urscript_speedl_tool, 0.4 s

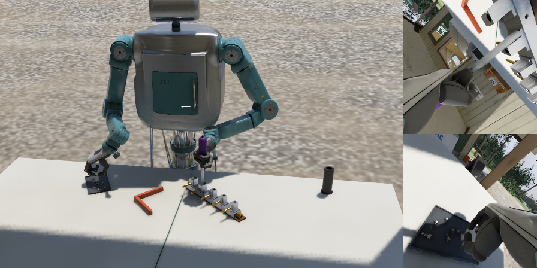R -473 1053 1787, -4 100 0, -100 -4 1, 2, tips 18 35 106, 18 60 108, 6 44 74. L 19 910 1628, 45 5 -89, 89 10 45, 0, tips 35 -64 103, 20 -37 68, 5 -37 67. Base. Camera 1841, -1 43 90, 100 2 0

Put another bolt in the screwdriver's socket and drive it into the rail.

speedl(in_tool([0.012, -0.001, 0.051, 0.00, 0.00, 0.00]), a=5) # right
rq_move(251) # right
set_thumb([0.000, 0.000, 0.000]) # right
set_index([0.000, 0.000, 0.000]) # right
set_middle([0.000, 0.000, 0.000]) # right
speedl(in_tool([-0.025, -0.001, -0.001, 0.00, 0.01, 0.00]), a=5) # left
rq_move(255) # left
set_thumb([0.000, 0.000, 0.000]) # left
set_index([-0.002, 0.000, -0.002]) # left
set_middle([0.000, 0.000, 0.000]) # left
set_base([0.000, 0.000, 0.000])
